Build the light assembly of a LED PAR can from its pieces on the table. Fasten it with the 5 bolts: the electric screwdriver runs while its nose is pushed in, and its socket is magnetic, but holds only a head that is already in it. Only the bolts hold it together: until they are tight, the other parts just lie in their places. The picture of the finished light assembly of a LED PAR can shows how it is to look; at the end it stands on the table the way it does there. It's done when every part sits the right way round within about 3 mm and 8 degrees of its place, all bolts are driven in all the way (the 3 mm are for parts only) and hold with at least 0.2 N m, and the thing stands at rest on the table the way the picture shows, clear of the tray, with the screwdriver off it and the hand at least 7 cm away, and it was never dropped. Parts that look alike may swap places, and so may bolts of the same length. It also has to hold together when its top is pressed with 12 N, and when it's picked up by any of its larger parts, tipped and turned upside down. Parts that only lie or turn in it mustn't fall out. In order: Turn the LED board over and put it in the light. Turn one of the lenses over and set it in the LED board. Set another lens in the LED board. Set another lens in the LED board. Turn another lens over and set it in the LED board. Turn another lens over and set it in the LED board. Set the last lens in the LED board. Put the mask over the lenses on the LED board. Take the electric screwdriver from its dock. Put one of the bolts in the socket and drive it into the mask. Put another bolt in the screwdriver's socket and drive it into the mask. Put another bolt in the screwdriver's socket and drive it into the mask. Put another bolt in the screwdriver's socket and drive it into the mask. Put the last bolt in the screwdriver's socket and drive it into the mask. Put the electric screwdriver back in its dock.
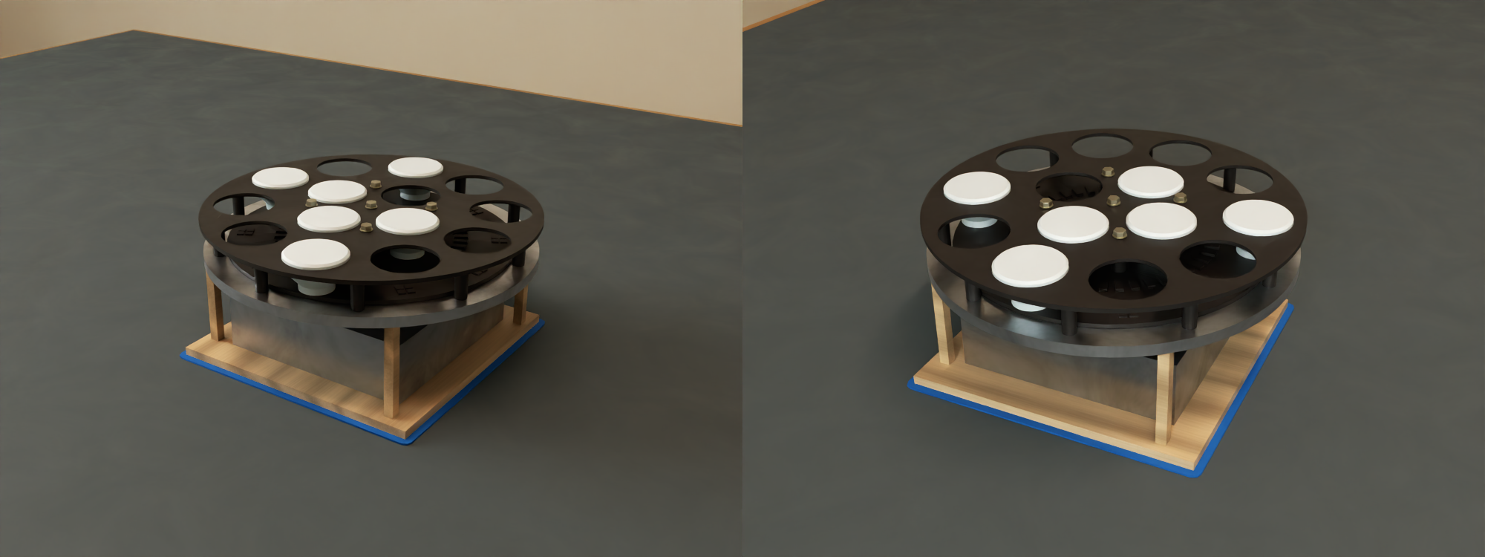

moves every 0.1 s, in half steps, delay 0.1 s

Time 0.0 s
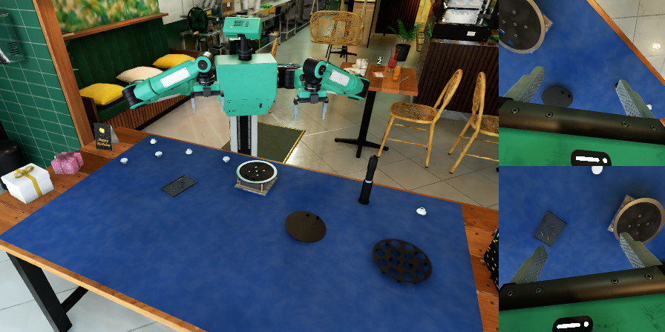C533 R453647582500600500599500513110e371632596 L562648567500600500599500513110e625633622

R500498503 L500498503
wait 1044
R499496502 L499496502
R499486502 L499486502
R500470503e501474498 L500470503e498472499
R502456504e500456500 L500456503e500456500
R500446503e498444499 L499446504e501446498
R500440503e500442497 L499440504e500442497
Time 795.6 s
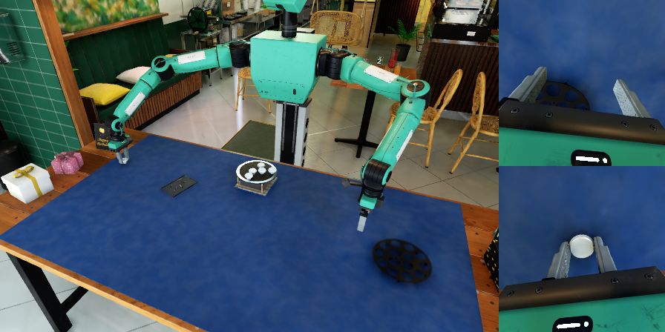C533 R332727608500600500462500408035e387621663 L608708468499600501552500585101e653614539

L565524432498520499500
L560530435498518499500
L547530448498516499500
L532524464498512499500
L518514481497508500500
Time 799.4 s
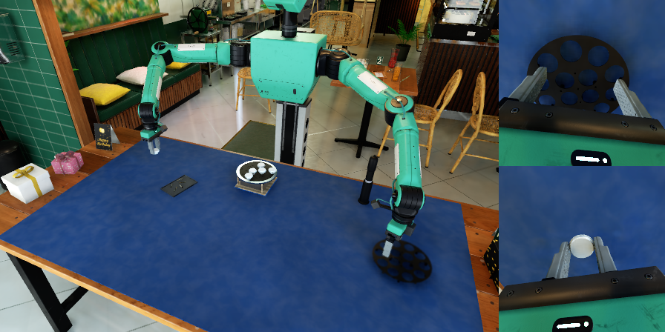C533 R386705593500600500462500408035e386606676 L625717450500600500567500574101e640624534

R595484474
R596486476
R596484479e502492456
R597486481 Le494508498
R597488481e505494445
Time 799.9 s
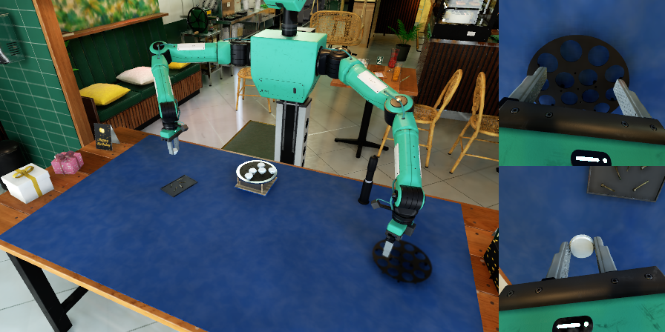C533 R411701587500600500462500408035e386604667 L624717449499600500567501574101e640624534

R599490479
R596486476
R597490478e512496428
R596490476
R597492475
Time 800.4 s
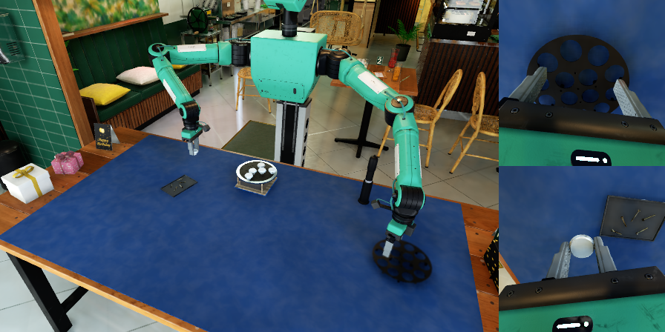C533 R437698580499600500462500408035e389603649 L625716449499600500567501574101e640624534

R597496478e525504418
R596494479 Le495508496
R596494479e535504415
R597498481
R599500479
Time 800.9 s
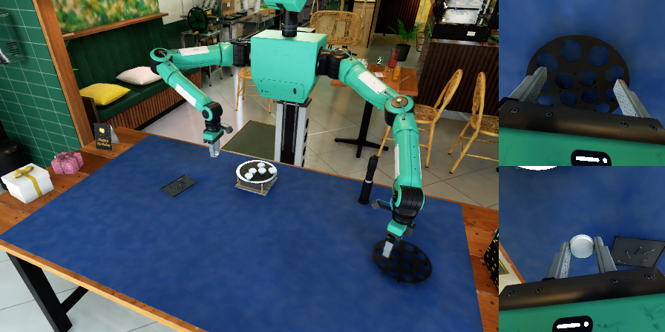C533 R462697574500600500462500408035e397604628 L625717449499600500567501574101e640624534

R597510481e551516413
R590512477
R586520479
R572524483
R549522490
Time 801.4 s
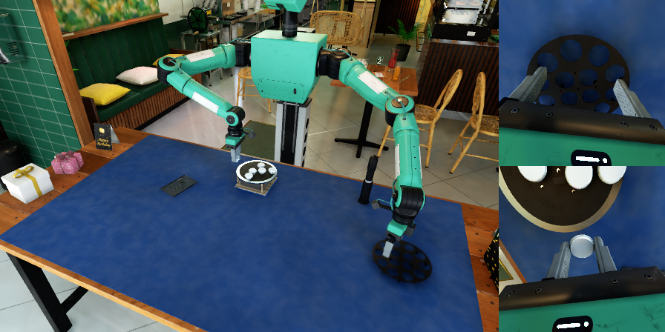C533 R486702568499600501462500408035e411610608 L625717449499600500567500574101e640624534

R525512497
R510504500
hold
hold
hold
hold
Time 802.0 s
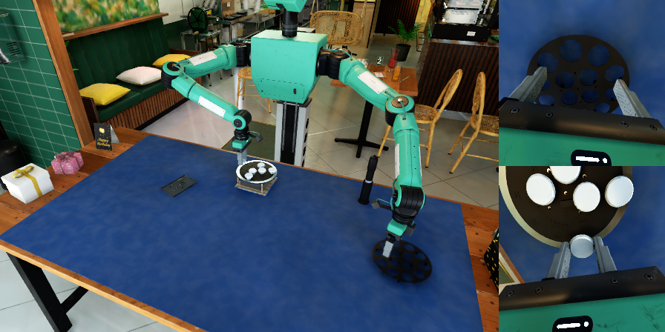C533 R490704568500600500462500408035e413612605 L625717449499600500567500574101e640624534

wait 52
R498504503499500502500
R498510503
R498518503497500500500
R496524502
R495524503
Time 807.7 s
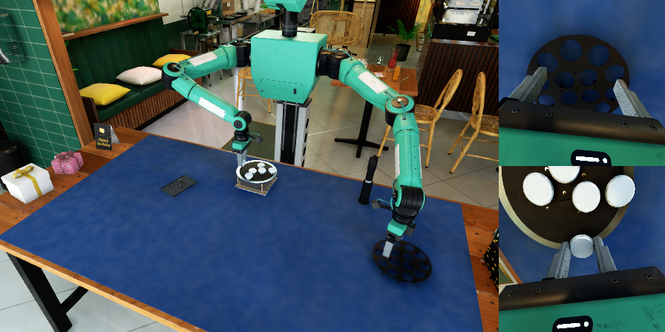C533 R489707568499600499462499408035e413614605 L625717449499600500567500574101e640624534

R498518503
R499510502497500500500
R499506502e504500495
hold
hold
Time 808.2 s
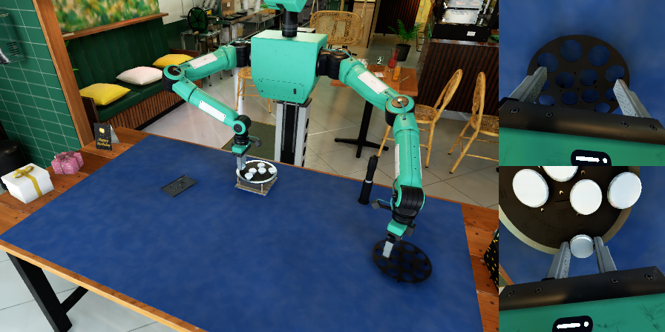C533 R489711568499600498462498408035e414615605 L625717450499600500567501574101e641625534

hold
hold
hold
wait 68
R499500502500500500514
R499500502500500500506
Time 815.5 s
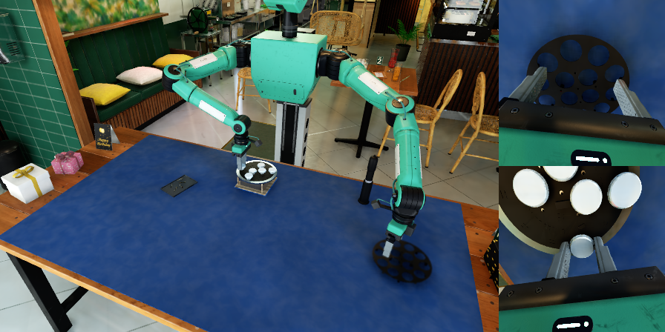C533 R489711568499600498462498408035e414615605 L625717449499600500567500574101e641624534

hold
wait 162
R500498503
R500494503502500501500
R500492503504500501500
R500492503508500503500
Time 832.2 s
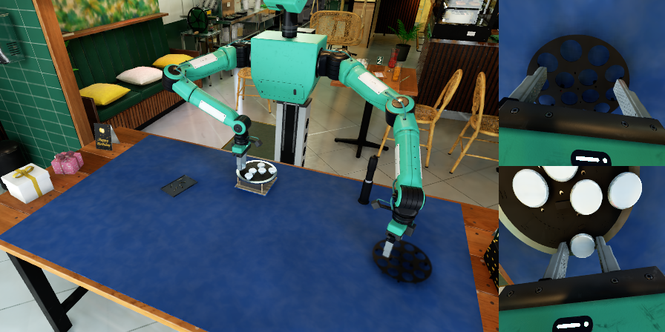C533 R489710568499600499462499408041e414615604 L625717449499600500567500574101e641624534

R502496501512502504500
R502500501512500504500
R499504502509500505500
hold
R499502502
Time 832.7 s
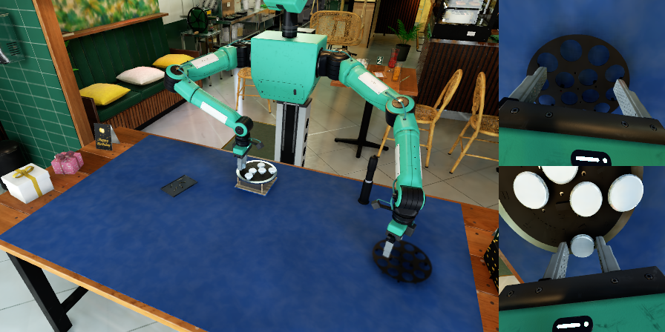C533 R489710567495600508461505408041e417615601 L625717449499600500567500574101e641624534

hold
hold
R500498503500500500460
R500498503500500500460
R499498502500500500490
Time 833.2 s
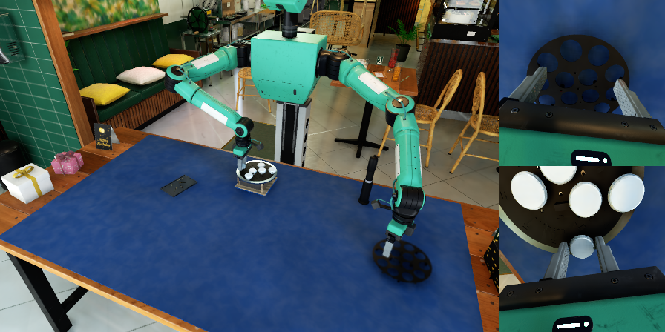C533 R489711567495600508461505408036e418615601 L625717449499600500567500574101e641624534

R499498502500500500490
R499498502498500499490
hold
R499498504500500500500
hold
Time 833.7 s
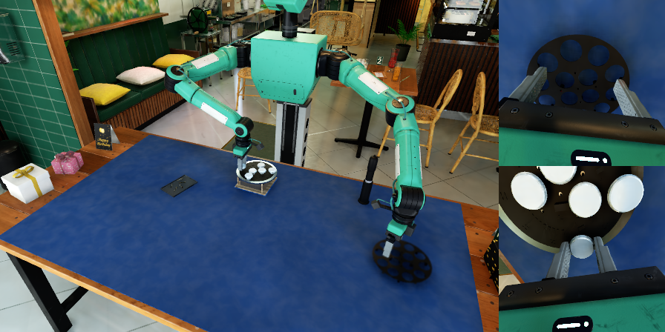C533 R489711567495600508461505408035e417615601 L625717449499600500567500574101e641624534

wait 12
R499498502
R499496502498502499500
R499494502497508500500
R500494503496516499500
R500496503494526498500
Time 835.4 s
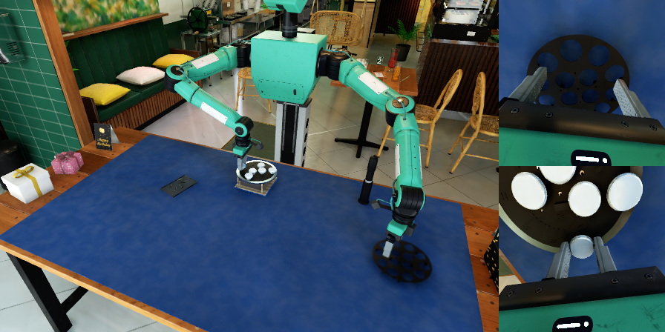C533 R489710567495600507458504410035e417615602 L625717449499600500567500574101e641624534

R499498504493532499500
R499500504491536498500
R499500504491534498500
R498500503494526498500
R499498504497516498500
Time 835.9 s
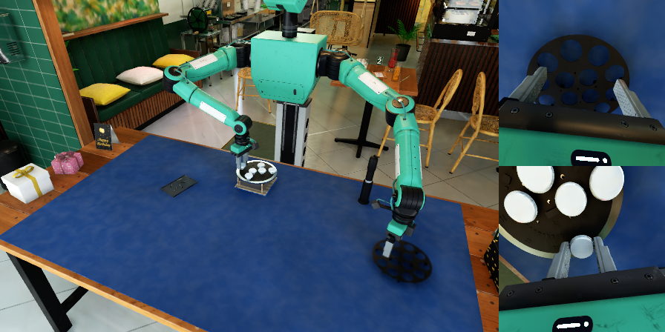C533 R489710568498600501433500426035e414617605 L625717449499600500567500574101e641624534

R500498503498508499500
hold
hold
hold
hold
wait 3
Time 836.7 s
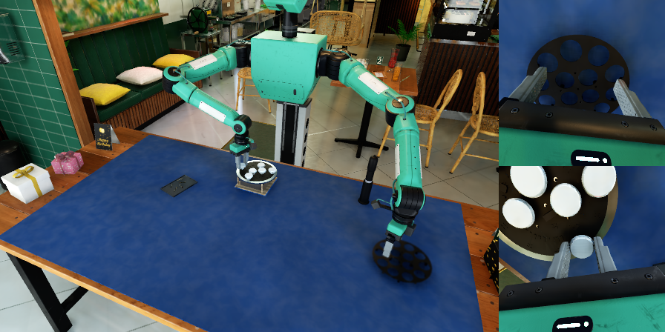C533 R489710568499600500429499429035e413617605 L625717449499600500567500574101e641624534

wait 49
R500500503
R499502504
R499502504499500502500e504496495
hold
R499502502
hold
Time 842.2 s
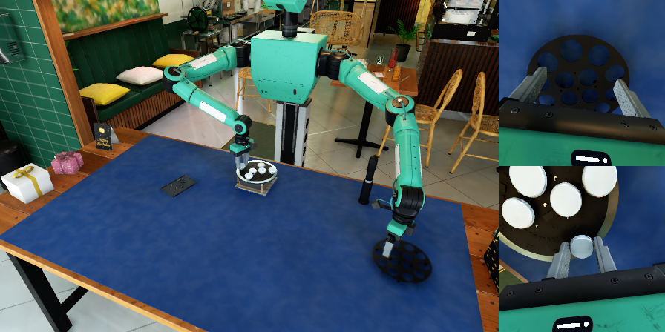C533 R489711568498600500429499429035e414617605 L625717449499600500567500574101e641624534

hold
R500500503
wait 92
R499500502500506500500
R499500502500512500500
R499500502500520500500
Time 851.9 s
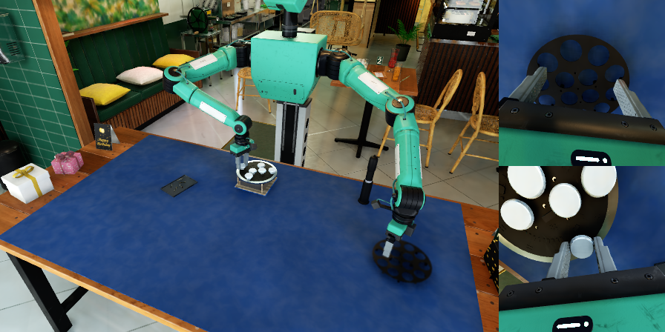C533 R489711568498600500427499432035e414617605 L625717449499600500567500574101e641624534

R499500502498528499500
R499500502498534499500
R498500503500534500500
R498500503500528500500
R500500503500518500500
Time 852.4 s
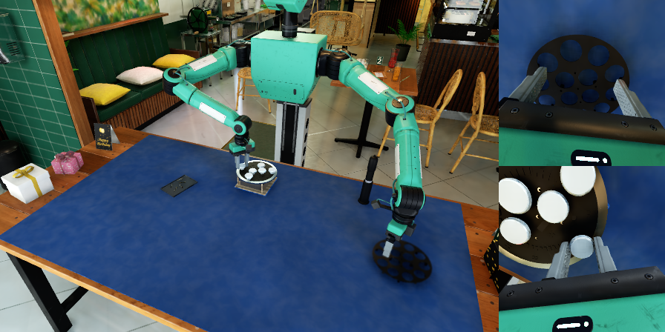C533 R489711568498600500411499454035e413620606 L625717449499600500567500574101e641624534

R500500503500510500500
hold
hold
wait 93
R499500502500498500514
R499500502500498500506
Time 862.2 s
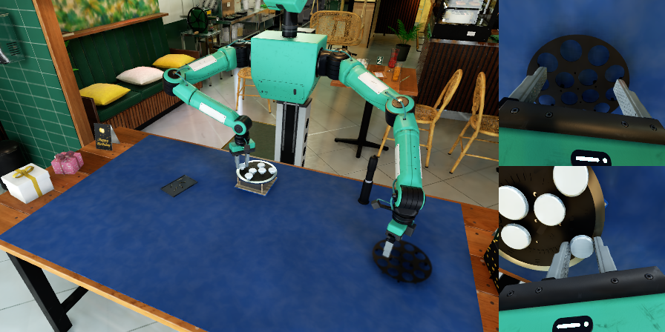C533 R489711568498600500409498458039e413620606 L625717449499600500567500574101e641624534

hold
hold
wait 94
R499496502
R499494502
R499492504
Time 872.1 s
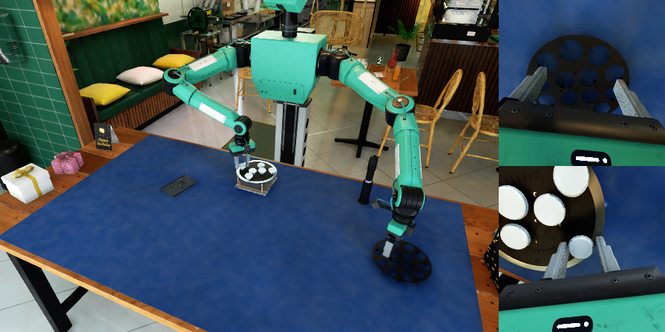C533 R489711568498600500410498457041e413620606 L625717449499600500567500574101e641624534

R501492506499500504500
R501496506498500506500
R500500503498500506500
R500502503499500504500
R499502502
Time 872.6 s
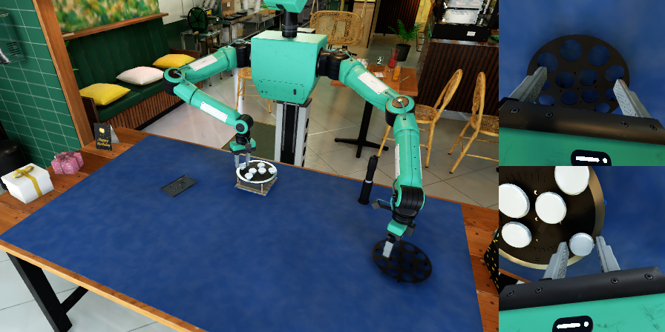C533 R489710568494600499410495457041e415619605 L625717449499600500567500574101e641624534

R499502502
hold
hold
R500498503500500500460
R500498503500500500460
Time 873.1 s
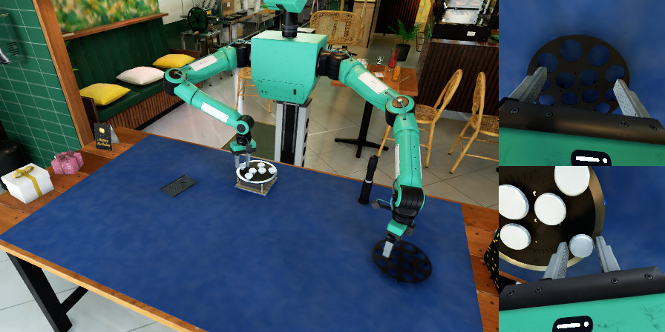C533 R489710568494600499410494457041e415619604 L625717449499600500567500574101e641624534

R499498502500500500464
hold
hold
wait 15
R499496504
R500494503500504500500e502494497
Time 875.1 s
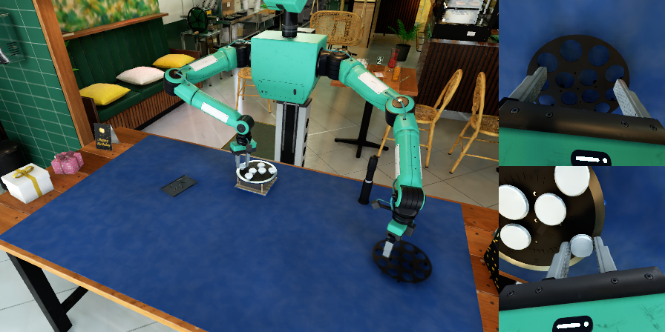C533 R489710568494600500410494457035e415619604 L625717449499600500567500574101e641624534

R499494502498510499500
R499496502500518497500
R498498503500524497500
R498498503498530496500
R499498502498532496500
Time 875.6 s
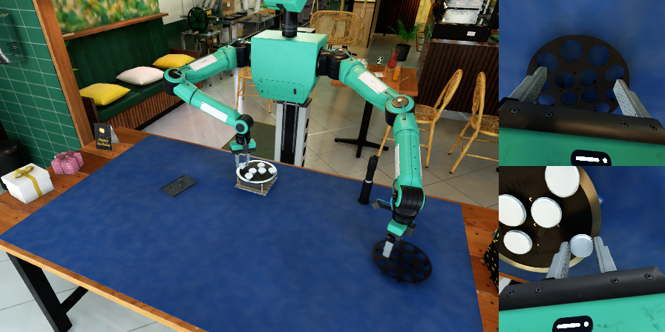C533 R489709568496600500403496474035e414620606 L625717449499600500567500574101e640624534

R499498502499532494500
R499498502501530496500
R499498502500522497500
R499498502498514499500
hold
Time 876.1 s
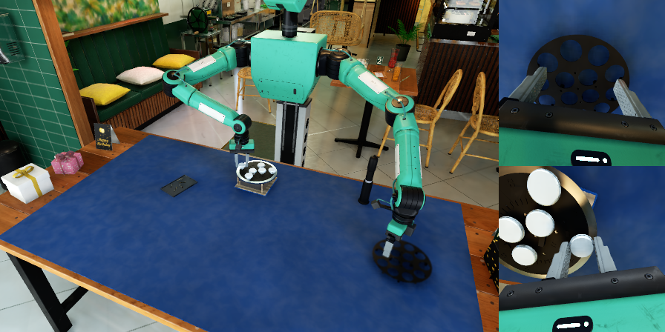C533 R489709568499600500400499497035e412622608 L625717449499600500567500574101e640624534

R500498503500502500500
hold
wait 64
R498500503
R499502504
R499502504
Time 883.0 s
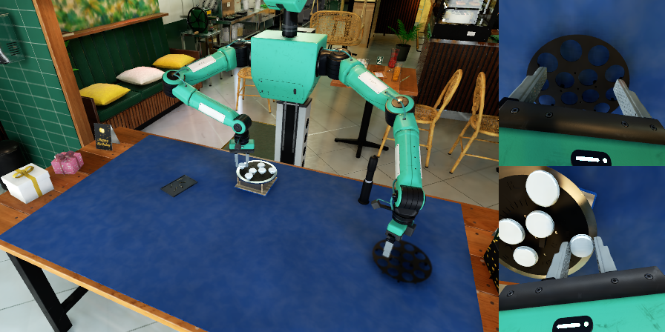C533 R489709568499600500400499498035e412623608 L625717449499600500567500574101e640624534

R499502502
R499502502
R500502503e502498497
R500502503
R499500502
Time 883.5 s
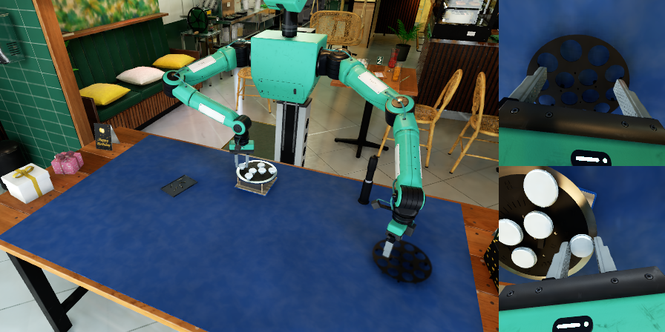C533 R489710568499600500400499498035e412622608 L625717449499600500567500574101e640624534

hold
hold
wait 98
R499500502500500500514
R499500502500500500506
hold
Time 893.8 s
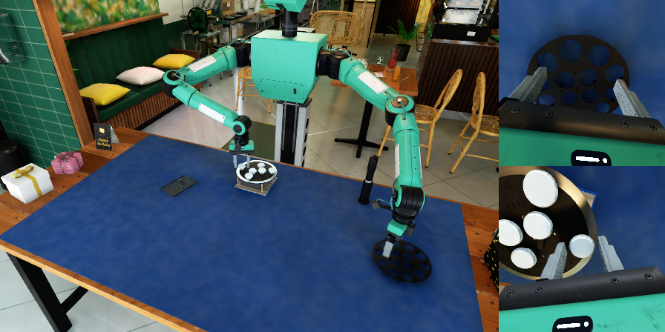C533 R489711568499600501400499498048e412623608 L625717449499600500567500574101e640624534

hold
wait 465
R498492503 L498504503
R496482502 L498512503
R484472498500496500500 L496524505501500498500
R468464495500492500472 L496532505
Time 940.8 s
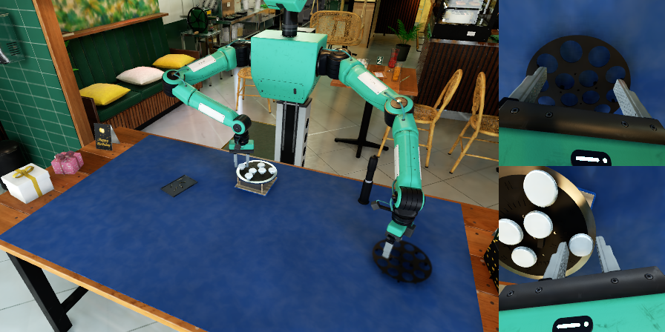C533 R488708568499600500400499497041e411621609 L625719449499600500567500574101e638626534

R447468493500486500500 L496532505
R431478491500482500500 L499524504
R419490489500482500500 L502518504
R416502489500482500500 L499510504
R415510488500482497500e472488539
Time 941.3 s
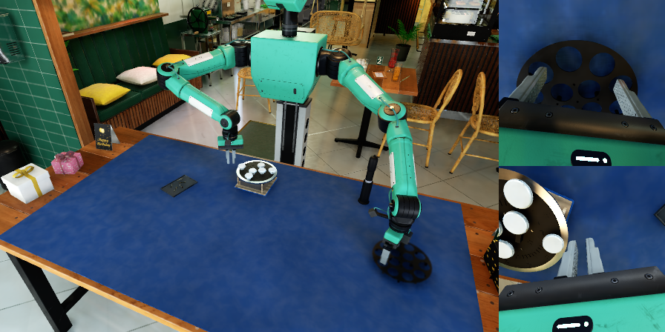C533 R472703565499600500401499483013e403615619 L624727450500600501567499574101e634631533

R414512485498482499500 L500498503500498500460e492506497
R416514487500482500500 L500496503500498500460
R416518487500480500500 L497492500498500499490
R418526491500480500500 L499498504498500499490
R419524489499482502500 L499496504500500500490
